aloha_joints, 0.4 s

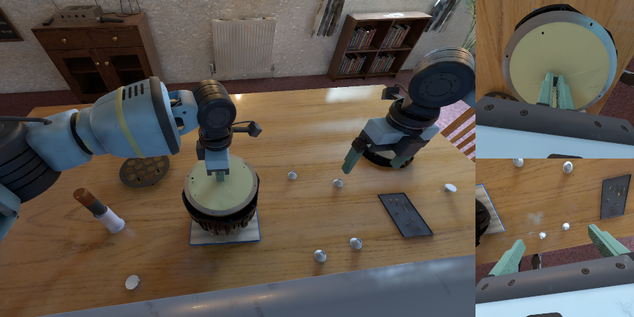R joints 135 69 -116 119 97 -85 47, 405 -350 263, -1 -1 -100, 0 -100 1, 110. L joints 102 12 -87 90 83 -91 -16, 466 -3 201, 1 0 -100, -100 6 -1, 8. Torso joints 466. Base. Camera 153 -10 621, 65 -8 -75, -12 -99 0
[1.777, 0.206, -1.524, 1.571, 1.444, -1.592, -0.272, 0.07, 2.359, 1.207, -2.026, 2.075, 1.699, -1.480, 0.824, 1.00, 0.466, 0.000, 0.000, 0.000]

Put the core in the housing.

[1.763, 0.205, -1.529, 1.569, 1.440, -1.587, -0.273, 0.00, 2.359, 1.208, -2.027, 2.076, 1.698, -1.480, 0.824, 1.00, 0.466, 0.000, 0.000, 0.000]
